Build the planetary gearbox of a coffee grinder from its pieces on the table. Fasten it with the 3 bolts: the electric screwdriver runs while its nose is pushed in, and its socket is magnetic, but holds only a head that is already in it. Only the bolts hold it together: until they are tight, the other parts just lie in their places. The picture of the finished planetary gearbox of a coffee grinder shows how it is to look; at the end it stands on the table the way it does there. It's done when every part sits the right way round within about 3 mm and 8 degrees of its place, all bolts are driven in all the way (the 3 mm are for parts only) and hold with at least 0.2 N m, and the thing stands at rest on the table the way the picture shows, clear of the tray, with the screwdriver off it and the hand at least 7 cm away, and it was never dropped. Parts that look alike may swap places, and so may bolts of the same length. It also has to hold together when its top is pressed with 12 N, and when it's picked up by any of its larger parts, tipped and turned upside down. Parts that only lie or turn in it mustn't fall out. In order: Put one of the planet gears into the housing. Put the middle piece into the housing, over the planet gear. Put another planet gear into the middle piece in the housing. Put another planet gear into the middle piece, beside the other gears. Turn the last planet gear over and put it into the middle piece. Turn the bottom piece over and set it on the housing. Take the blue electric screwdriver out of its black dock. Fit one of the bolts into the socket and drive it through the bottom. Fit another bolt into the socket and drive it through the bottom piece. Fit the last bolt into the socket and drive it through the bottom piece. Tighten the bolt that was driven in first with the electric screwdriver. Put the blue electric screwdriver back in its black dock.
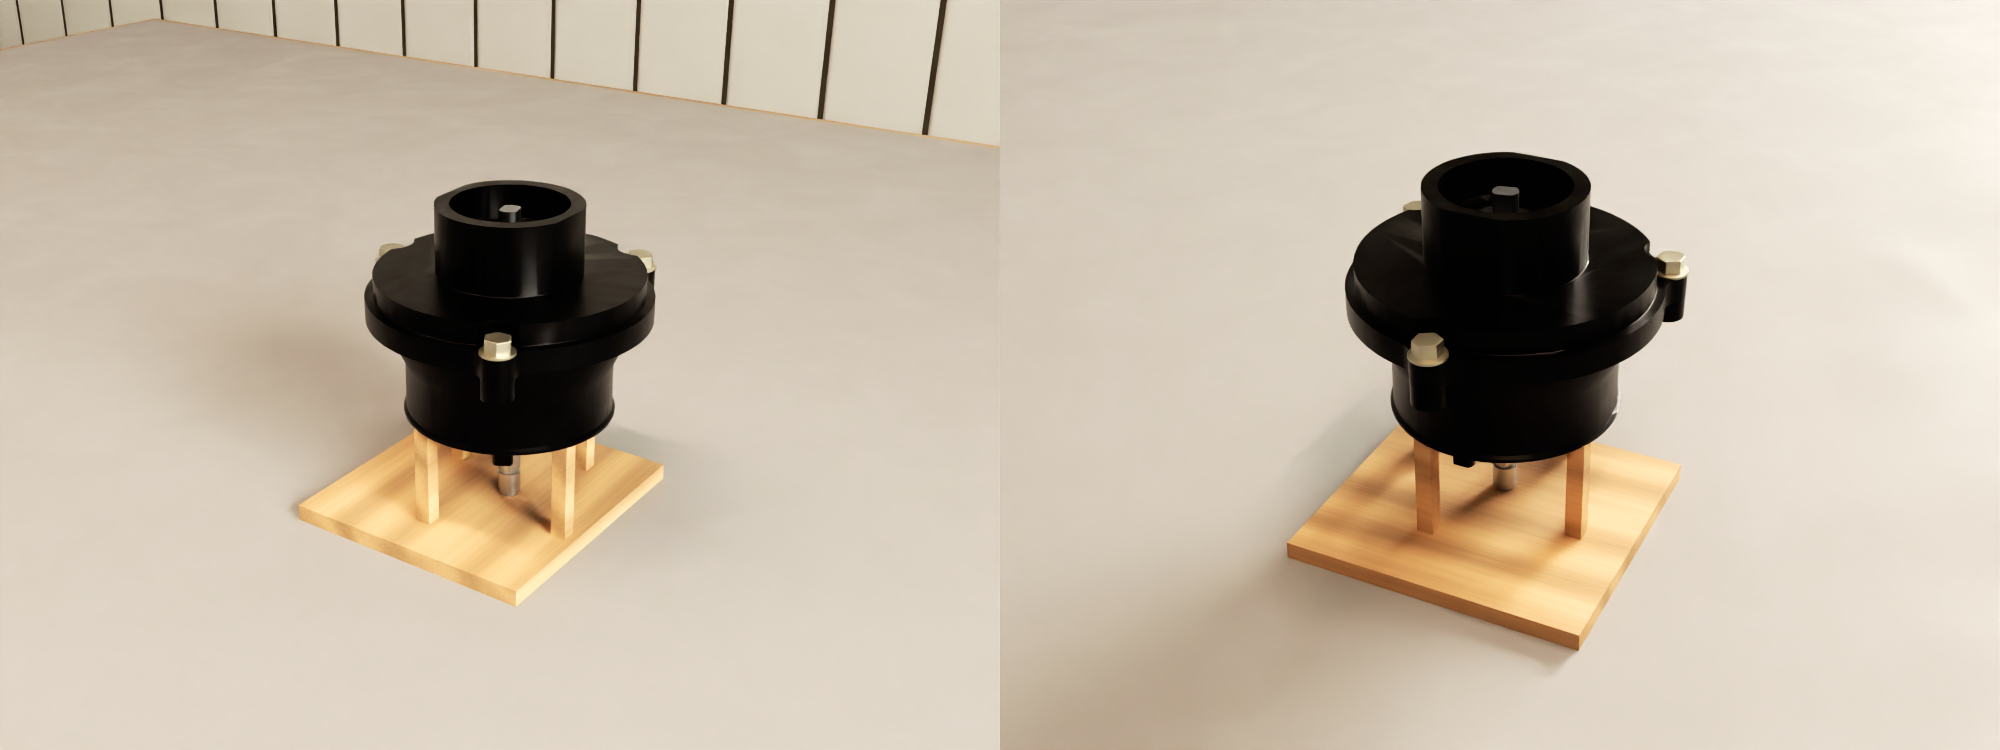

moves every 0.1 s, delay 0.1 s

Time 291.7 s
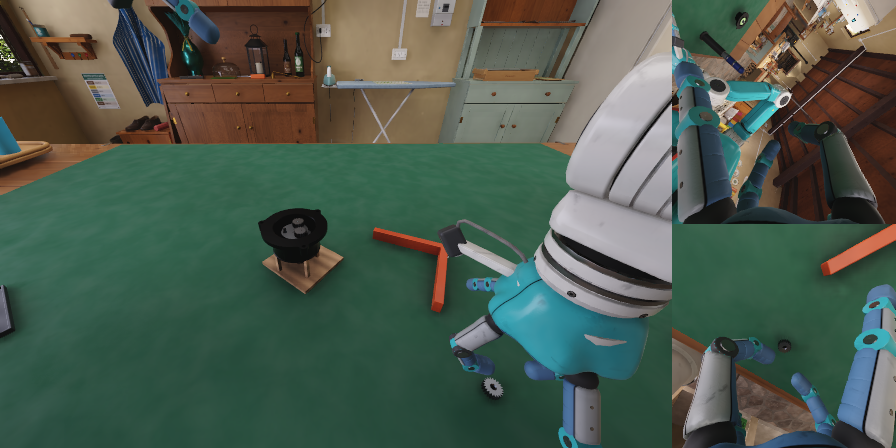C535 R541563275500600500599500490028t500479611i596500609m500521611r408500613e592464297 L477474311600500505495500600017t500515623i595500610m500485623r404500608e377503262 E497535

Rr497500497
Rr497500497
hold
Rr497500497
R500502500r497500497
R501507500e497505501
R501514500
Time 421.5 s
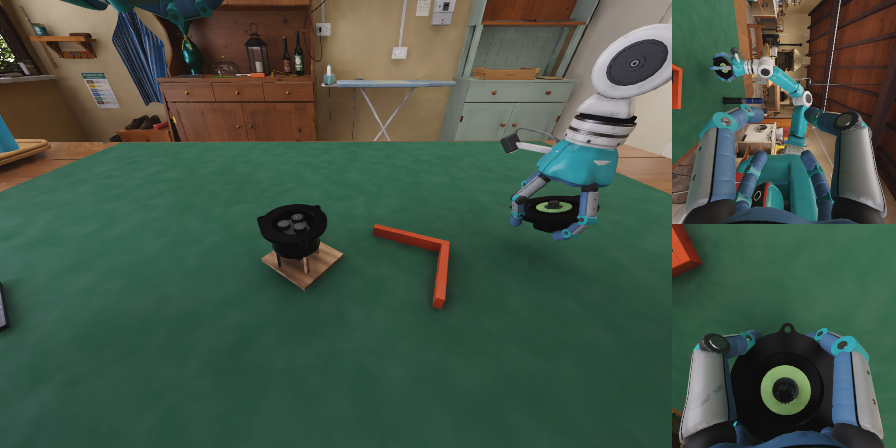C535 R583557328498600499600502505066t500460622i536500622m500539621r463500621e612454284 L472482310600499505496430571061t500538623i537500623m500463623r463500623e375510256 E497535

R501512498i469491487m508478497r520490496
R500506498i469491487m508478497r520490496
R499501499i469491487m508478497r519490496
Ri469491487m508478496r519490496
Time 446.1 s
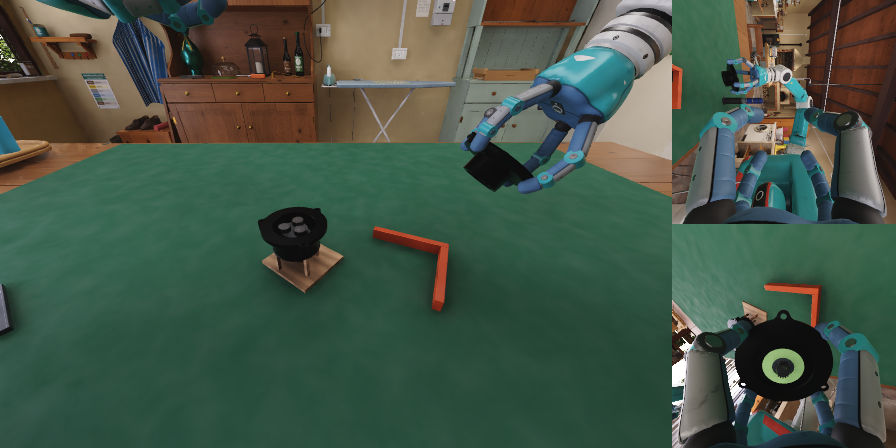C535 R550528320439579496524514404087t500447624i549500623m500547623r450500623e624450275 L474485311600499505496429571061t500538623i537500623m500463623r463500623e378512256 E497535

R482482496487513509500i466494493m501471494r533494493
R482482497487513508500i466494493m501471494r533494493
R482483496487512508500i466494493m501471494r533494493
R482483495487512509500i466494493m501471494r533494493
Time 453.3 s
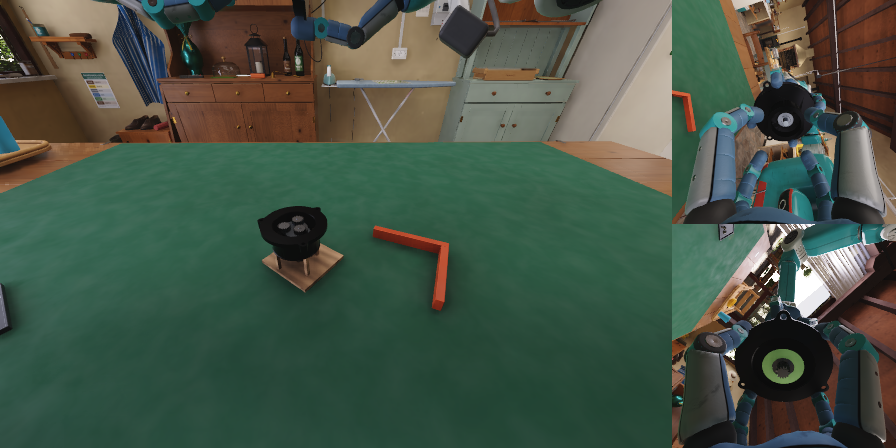C535 R492482311400500495500400500086t500447624i549500623m500547623r450500623e610464287 L477483310600503505500414552061t500538623i537500623m500463623r463500623e379510259 E497535

Ri466492493r533492493 L514498499514501503500
Ri466492493r533492493 L516499499509500502500
Ri466492493r533492493 L517499499505500501500
Ri466492493r533492493 L512499499
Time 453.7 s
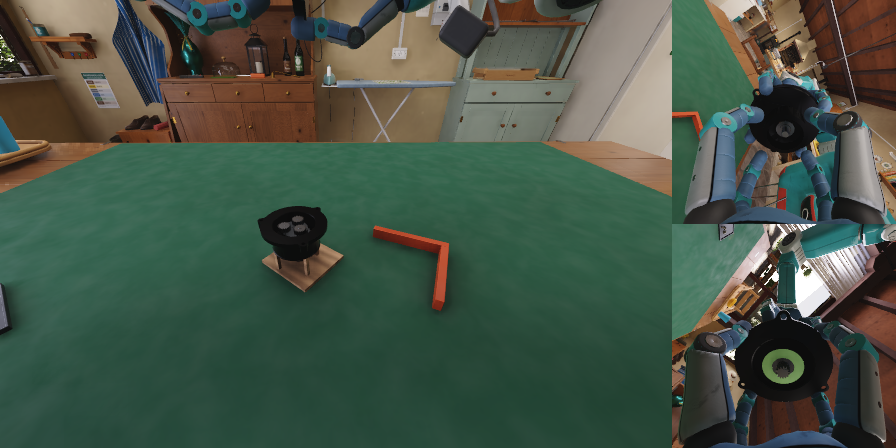C535 R492482311400500495500400500086t500447624i549500623m500547623r450500623e610464287 L484483310600506504504406533061t500538623i537500623m500463623r463500623e382510263 E497535

Ri466492493r533492493 L507499499
Ri466492493r533492493 L504498499
Ri466492493r533492493
Ri466492493r533492493
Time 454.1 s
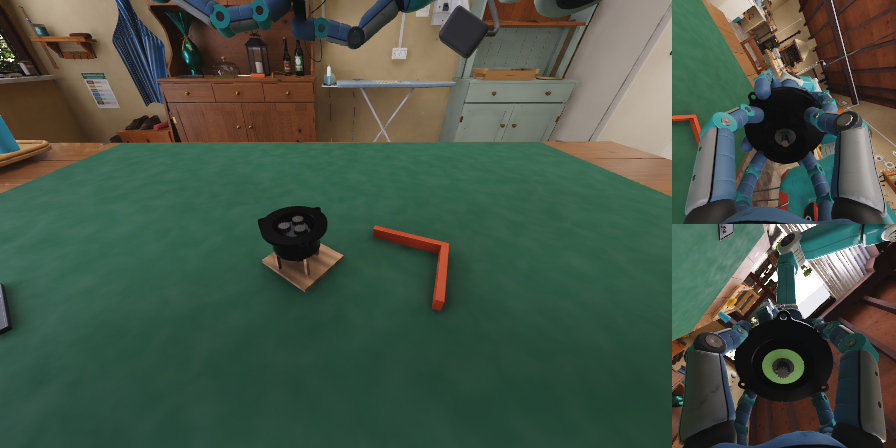C535 R492482311400500495500400500086t500447624i549500623m500547623r450500623e610464287 L487483310600506504504405532061t500538623i537500623m500463623r463500623e384510265 E497535

Ri466492493r533492493
Ri466492493r533492493
Ri466492493m501475496r533492493 Lt500494500i495500500m500505500r505500500
Ri466492493m501475496r533492493
Rt500525498i466492493m501475496r533492493 Lt500494500i495500500m500505500r505500500
Ri466492493r533492493 Li494500500m500505500r505500500
Rt500524498i466492493m501475496r533492493 Lt500500499i494500500m500505500r505500500
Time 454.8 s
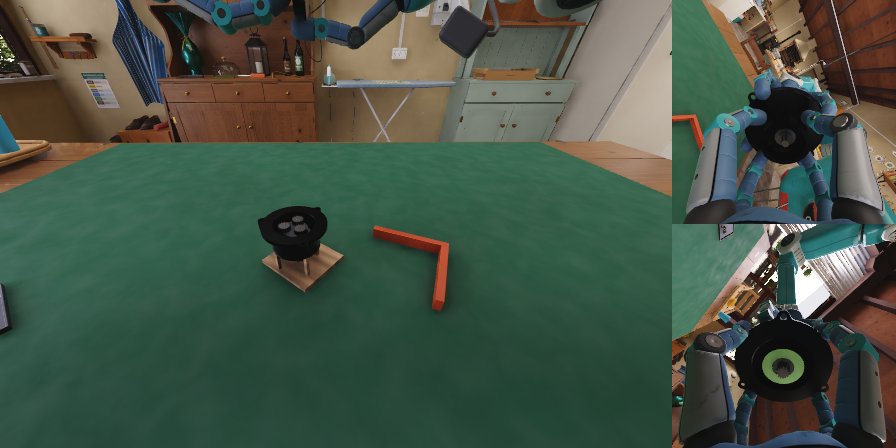C535 R492482311400500495500400500086t500447624i549500623m500547623r450500623e610464287 L487483310600506504504405532052t500533624i533500623m500467623r467500623e384510265 E497535

Rt500523498i466492492m501475495r533492492 Li494500500m500505500r505500500
Ri466492493m501475496r533492493 Li500500499m500505500r505500500
Rt500524498i466492493m501476496r533492493 Li500500499m500505500r501500499
Ri466492493m501476496r533492493 Lt500499500i495500499m500502500r504500499
Ri466492493m501476496r533492493 Lt500494499i487500497m500508497r510500497
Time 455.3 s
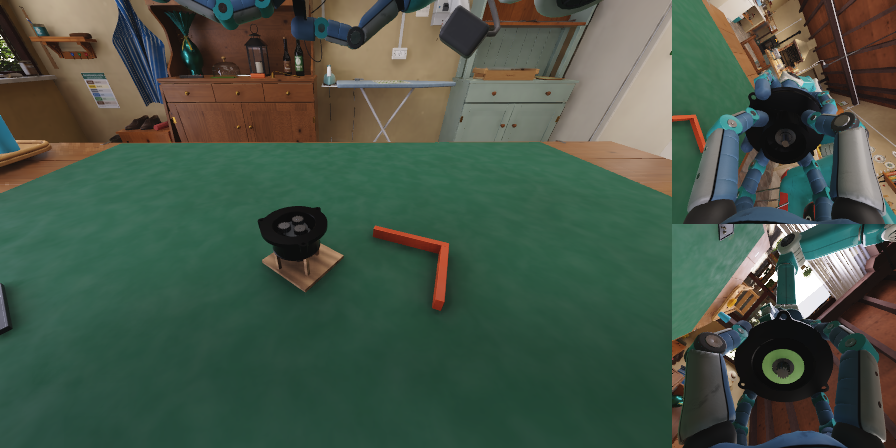C535 R492482311400500495500400500086t500447624i549500623m500547623r450500623e610464287 L487483310600506504504405532048t500534623i531500623m500473624r470500623e384510265 E497535

Ri466492493m501476496r533492493 Lt500489497i481500494m500514494r516500494
Rt500519499i471495495m501480497r528496495 Lt500487496i480500493m500516493r518500493
Rt500507501i489497500m500492500r511497500 Lm500515494
Rt500499500i501500500m500501500r499500500
Rt500498500i502500500m500502500r498500500 Lt500489497
Rt500498500i503500500m500503500r497500500
Rt500497500i503500500m500504500r497500500
Rt500491499i511500500m500514500r489500500 Li481501493r517501494
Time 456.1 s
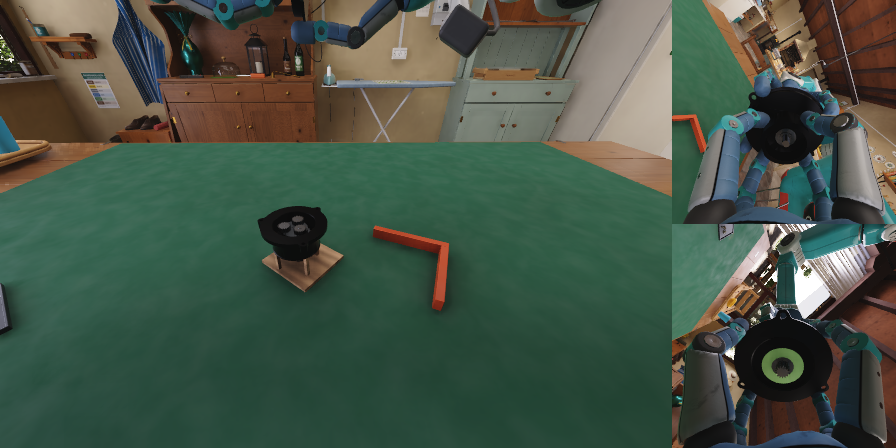C535 R492482311400500495500400500093t500443624i553500623m500549624r447500623e610464287 L487483310600506504504405532045t500532623i529500623m500474622r472500623e384510265 E497535

Rt500486499i514500500m500517500r486500500 Li481501493r517501494
Rt500491499r489500500 Li481501493r517501494
Rt500497500m500507499 Li481501493r517501494
Rt500502500 Li481501493r517501494
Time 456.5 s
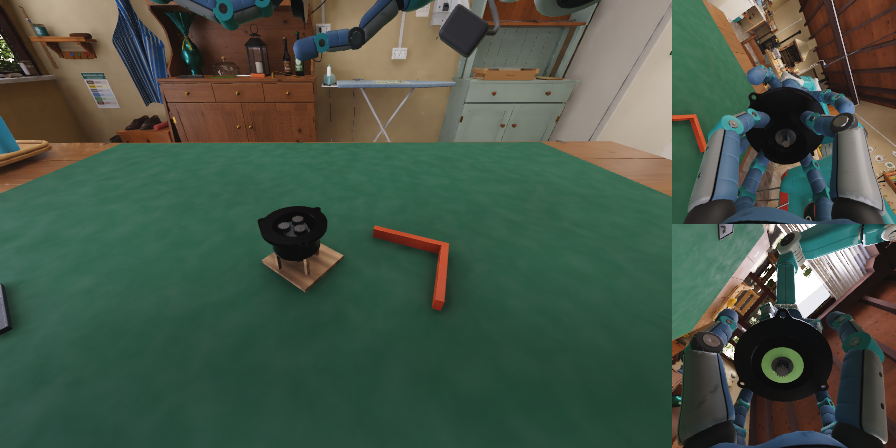C535 R492482311400500495500400500121t500431623i566500623m500566624r434500623e610464287 L487483310600506504504405532045t500532623i529500623m500474622r472500623e384510265 E497535

Li481501493r517501494
Li481501493r517501494
Li481501493r517501494
Li481501493r517501494
Li481501493r517501494
Li481501493r517501494
Li481501493r517501494
Li481501493r517501494
Li481501493r517501494
Li481502493m501514494r517502494
Li481502493m501514494r517502494
Li481502493m501514494r517502494
Li481502493r517502494
Lt500489496i481502493m501514495r517502494
Li481502493m501514495r517502494
Li481502493m501514495r517502494
Li481502493m501515495r517502494
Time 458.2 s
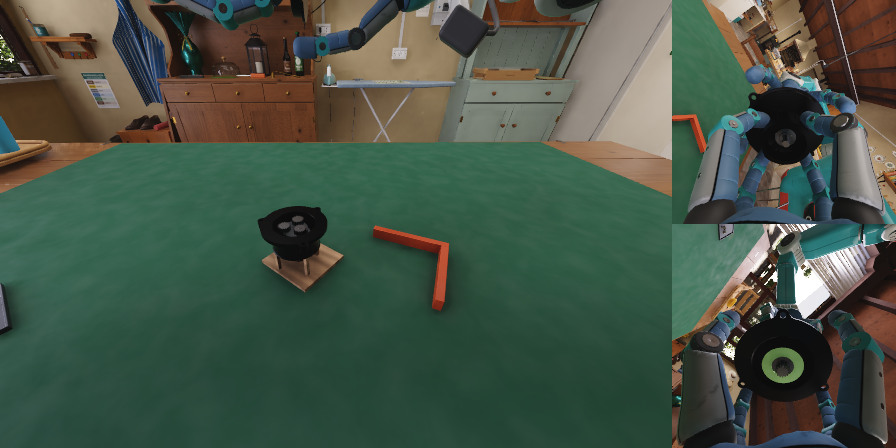C535 R492482311400500495500400500120t500433623i567500623m500567623r434500623e610464287 L487483310600506504504405532045t500532623i529500623m500474622r472500623e384510265 E497535

Li481502493m501515495r517502494
Li481502493m501515494r517502494
Li481502493m501515494r517502494
Li481502493m501515494r517502494
Li481502493m501515494r517502494
Li481502493m501515494r517502494
Li481502493m501515494r517502494
Li481502493m501515494r517502494
Li481502493m501515494r517502494
Li481502493m501515494r517502494
Li481502493m501515494r517502494
Li481502493m501515494r517502494
Li481502493m501515494r517502494
Li481502493m501515494r517502494
Li481502493m501515494r517502494
Li481502493m501515494r517502494
Li481502493m501515494r517502494
Li481502493m501515494r517502494
Li481503493m501515494r517503494
Li481503493m501515494r517503494
Li481503493m501515494r517503494
Li481503493m501514494r517503494
Lt500488496i481503493m501514494r517503494
Li481503493m501514494r517503494
Li481503493m501514494r517503494
Li481503493m501514495r517503494
Li481503493m502514495r517503494
Li481503493m502514495r517503494
Li481503493m502514495r517503494
Li481503493m502514495r517503494
Li481503493m502514495r517503494
Li481503493m502514495r517503494
Li481503493m502514495r517503494
Li481503493m502514495r516503494
Li481503493m502514495r516503494
Li481503493m502514495r516503494
Li481503493m502514495r516503494
Li481503493m502514495r516503494
Li481503493m502514495r516503494
Li481503493m502514495r516503494
Li481503493m502514495r516503494
Li481503493m502514495r516503494
Li481503493m502514495r516503494
Li481503493m502514495r516503494
Li481503493m502514495r516503494
Li481503493m502514495r516503494
Li481503493m502514495r516503494
Li481503493m502514495r516503494
Li481503493m502514495r516503494
Li481503493m502514495r516503495
Li481503493m502514495r516503495
Li481503493m502514495r516503495
Li481503493m502514495r516503494
Li481503493m502514495r516503494
Li481503493m502514495r516503494
Li481503493m502514495r516503494
Li481503493m502514495r516503494
Li481503493m502514495r516503494
Li481503493m502514495r516503494
Li481503493m502514495r516503494
Li481503493m502514495r516503494
Li481503493m502514495r516503494
Li481503493m502514495r516503494
Li481503493m502514495r516503494
Li481503493m502514495r516503494
Li481503493m502514495r516503494
Li481503493m502514495r516503494
Li481503493m502514495r516503494
Li481503493m502513495r516503494
Li481503493m502513496r516503495
Li481503493m502513496r516503495
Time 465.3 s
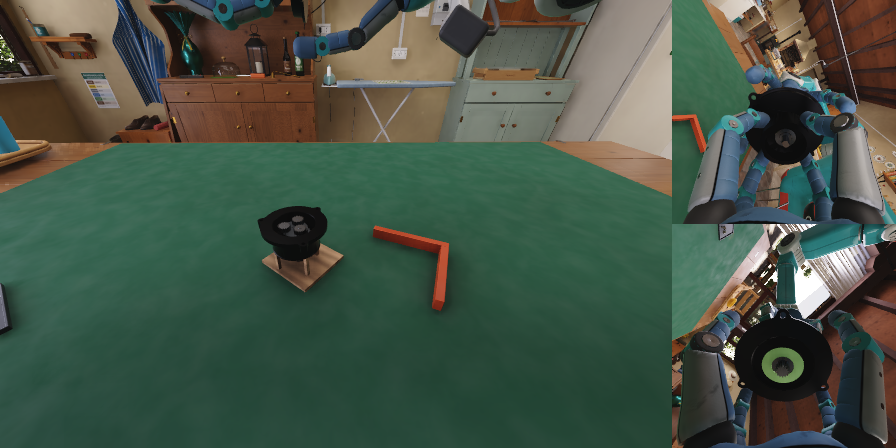C535 R492482311400500495500400500120t500433623i567500623m500567623r434500623e610464287 L487483310600506504504405532045t500532622i529500623m500474622r472500623e384510265 E497535

Li481503493m502514495r516503494
Lt500488496i481503493m502514495r516503494
Li481503493m502514495r516503494
Li481503493m502514495r516503494
Li481503493m502514495r516503495
Li481503493m502514495r516503495
R502498499 L499497499i481503493m502514495r516503495
R507498499 L498497499i481503493m502514495r516503494
R514498499 L496497499i481503493m502514495r516503494
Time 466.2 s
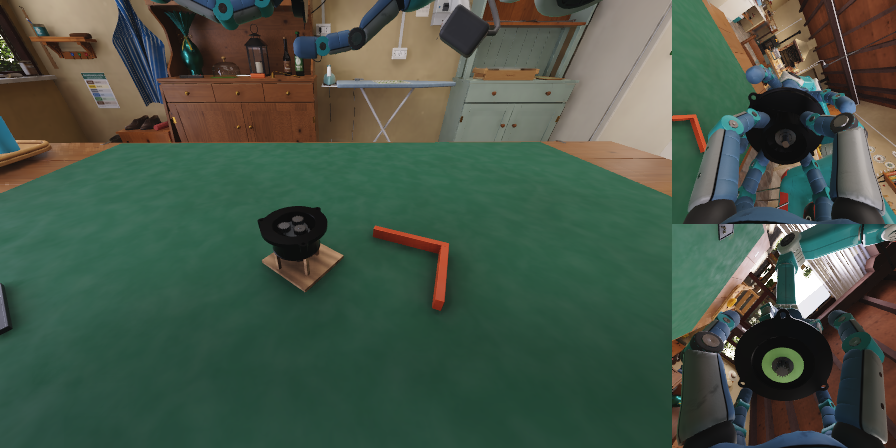C535 R492482311400500495500400500120t500433623i567500623m500567623r434500623e610464287 L487483310600506504504405532045t500532622i529500623m500473623r472500623e384510265 E497535

R522498500 L494497498i481503493m502514495r516503494
R529498501e518488485 L492497498i481503493m502514495r516503494
R534498500 L491497497499500500500i481503493m502514495r516503494
R535498500503500499500 L490499496498499502500i481503493m502514495r516503494
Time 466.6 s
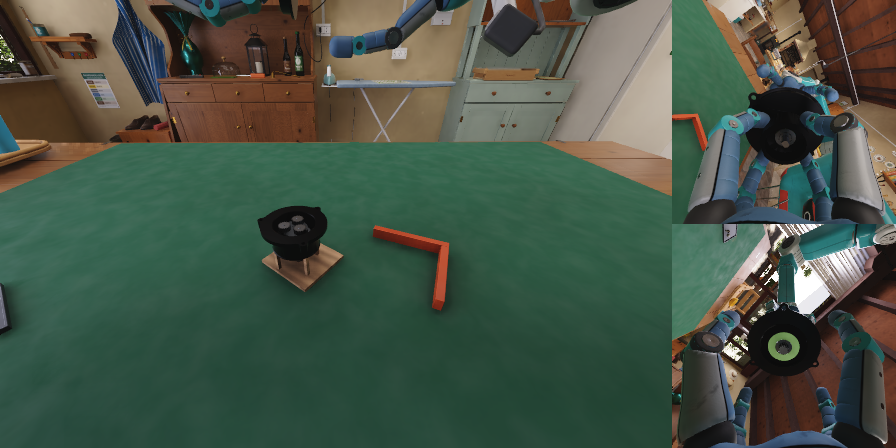C535 R501482312400500495500400500120t500433623i567500623m500567623r434500623e616461282 L484483310600506505504405532045t500532622i529500623m500473623r472500623e383510264 E497535

R534498499508499497500 L490503493496499505500i481503493m502514495r516503494
R531499496514499495500 L491509490492499509500i481503493m502514495r516503494
R530500494520498492500 L493515486487498513500i481503493m502514495r516503494
R529501492525497490500 L495518484485496516500i481503493m502514495r516503494
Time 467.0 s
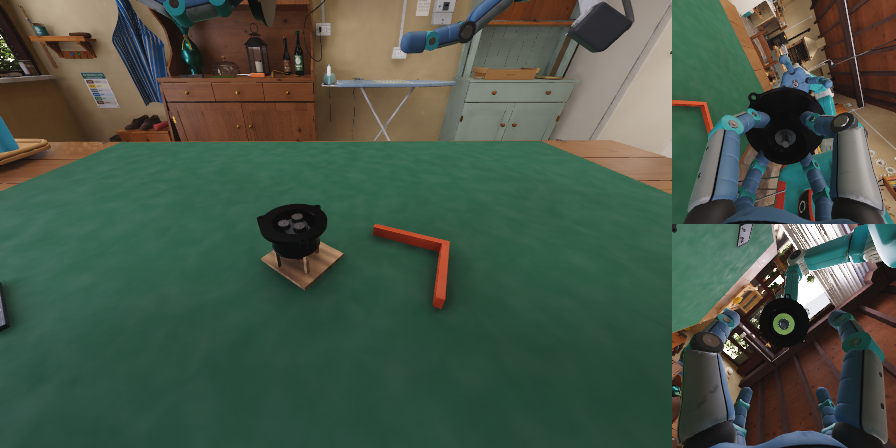C535 R515481312400503495497400492120t500433623i567500623m500567623r434500623e624455273 L480484308599512505509408537045t500532622i529500623m500473623r472500623e377506261 E497535

R527501491527496490500 L494519484485495517500i481503493m502514495r516503494
R525501492528495489500 L493519486485495517500i481503493m502514495r516503494
R525501492528493489500e510485480 L494519488485494518500i481503493m502514495r516503494
R525501491527492489500 L496519490485493518500i481503493m502514495r516503495
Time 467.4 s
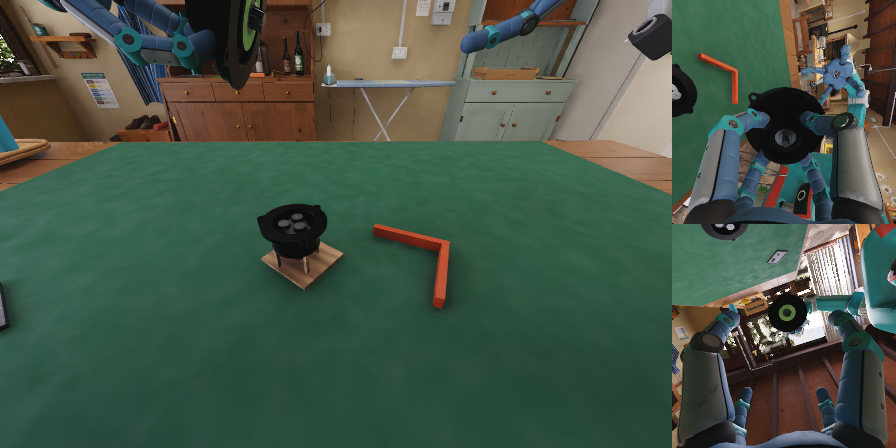C535 R528483308403523495483415450120t500433623i567500623m500567623r434500623e630449263 L477494302592540506529425560045t500532622i529500623m500473623r472500623e370493261 E497535

R526501490527491489500 L498519493486491518500i481503493m502514495r516503495
R526502489527489489500 L499519496486491518500i481503493m503514495r516503494
R525501489526488489500 L499518499487490518500i481503493m503514495r516503494
R525501490525487489500 L500519501488489518500i481503493m503514495r516503494
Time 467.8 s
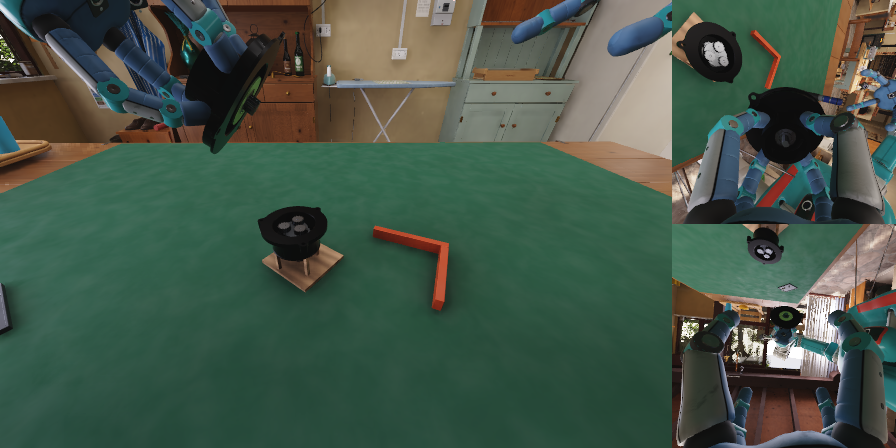C535 R540486304409541495481446418120t500433623i567500623m500567623r434500623e635446254 L475506299576564504537450578045t500532622i529500623m500474623r472500623e371483265 E497535

R525501492524486489500 L503519504489488518500i481503493m503514495r516503494
R525501493524485489500 L505518508490487518500i481503493m503514495r516503494
R525501492523484489500 L505518511491487518500i481503493m503514495r516503494
R525501491522483489500 L506518514492487518500i481503493m503514495r516503494
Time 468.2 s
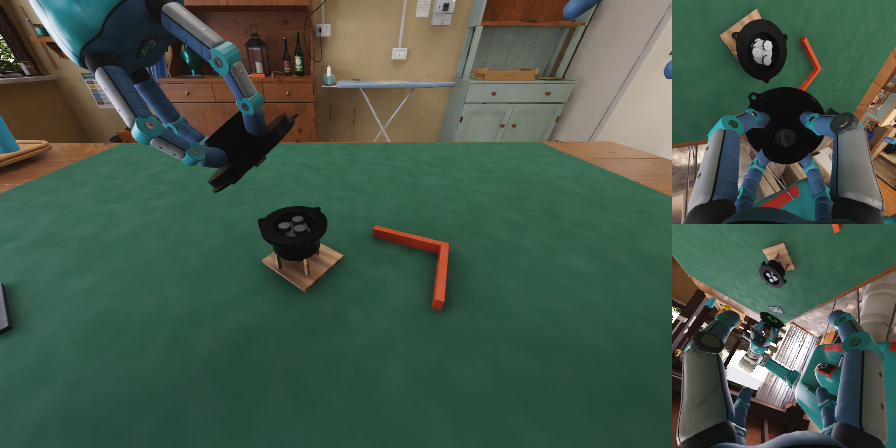C535 R552488300418558495494484401120t500433623i567500623m500567623r434500623e638444246 L476516301555584504532475591045t500532622i529500623m500474623r472500623e379478274 E497535

R525501491521482489500 L508518517493486518500i481503493m503514495r516503494
R526501491521481489500 L510519519494485518500i481503493m503514495r516503494
R525501492520480489500 L511519521495485518500i481503493m503514495r516503494
R524501492518479489500 L510519521496486517500i481503493m503513495r516503494
